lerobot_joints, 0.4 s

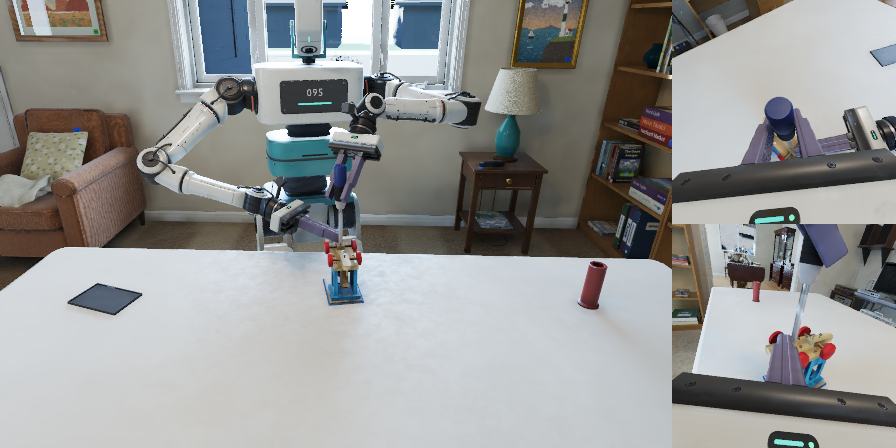R joints 38 51 -83 116 -50 -20 -80, 463 -14 129, 64 74 -20, 75 -66 0, 0. L joints 84 34 -82 119 -124 63 -133, 501 -21 257, 52 -48 -71, -68 -73 -1, 30. Torso joints 371. Base. Camera 1511 -280 642, -89 22 -40, 24 97 0
{"right_j1.pos": 38.2, "right_j2.pos": 50.5, "right_j3.pos": -82.7, "right_j4.pos": 116.1, "right_j5.pos": -50.1, "right_j6.pos": -20.2, "right_j7.pos": -79.9, "right_grip.pos": 0, "left_j1.pos": 83.7, "left_j2.pos": 33.9, "left_j3.pos": -82.4, "left_j4.pos": 118.5, "left_j5.pos": -124.4, "left_j6.pos": 63.1, "left_j7.pos": -132.9, "left_grip.pos": 24, "t1.pos": 371.2, "forward.pos": 0.0, "left.pos": 0.0, "turn_left.pos": 0.0}

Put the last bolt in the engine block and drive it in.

{"right_j1.pos": 38.4, "right_j2.pos": 50.5, "right_j3.pos": -83.0, "right_j4.pos": 116.0, "right_j5.pos": -49.7, "right_j6.pos": -20.2, "right_j7.pos": -80.0, "right_grip.pos": 0, "left_j1.pos": 83.0, "left_j2.pos": 34.0, "left_j3.pos": -82.8, "left_j4.pos": 118.5, "left_j5.pos": -125.1, "left_j6.pos": 62.7, "left_j7.pos": -132.8, "left_grip.pos": 0, "t1.pos": 370.8, "forward.pos": 0.1, "left.pos": -0.1, "turn_left.pos": 0.0}
